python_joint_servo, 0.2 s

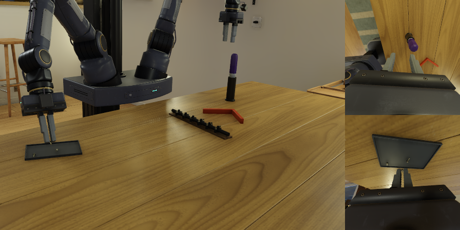R joints 52 31 2 92 15 20 -56, 443 -585 47, 47 -10 -88, 21 98 0, 6. L joints -33 1 -41 97 -20 80 -105, 372 337 283, -1 -1 -100, 98 -18 -1, 38. Torso joints 454. Base. Camera 1264 -976 397, -65 70 -30, 72 69 5
right.servo_j([0.913, 0.541, 0.041, 1.600, 0.259, 0.357, -0.971])
right.gripper.move(0.006)
left.servo_j([-0.580, 0.020, -0.718, 1.700, -0.341, 1.392, -1.834])
left.gripper.move(0.038)
torso.move(0.454)
base.move(0.000, 0.000, 0.000)

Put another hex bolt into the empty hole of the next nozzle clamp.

right.servo_j([0.752, 0.497, -0.063, 1.620, 0.160, 0.463, -0.874])
right.gripper.move(0.000)
